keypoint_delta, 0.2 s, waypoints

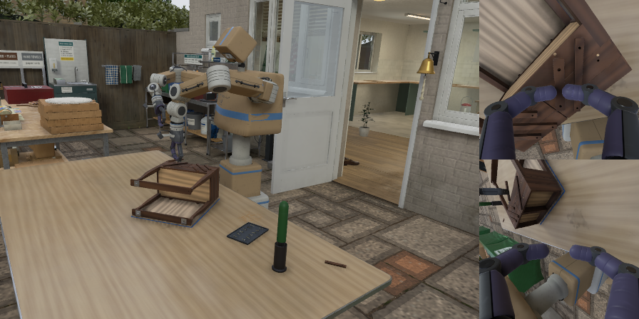R -395 373 1918, 32 70 -64, -31 71 63, 23, tips 0 -20 130, 0 20 131. L -267 467 1568, -3 100 8, -51 -8 86, 6, tips 0 12 130, 0 -11 130. Base. Camera 654, 1 28 96, 100 -4 0

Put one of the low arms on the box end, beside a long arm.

R500500500501497498499503503t500501500i500500500 L500514499501500494495499503t500493495i500511494 B500500500
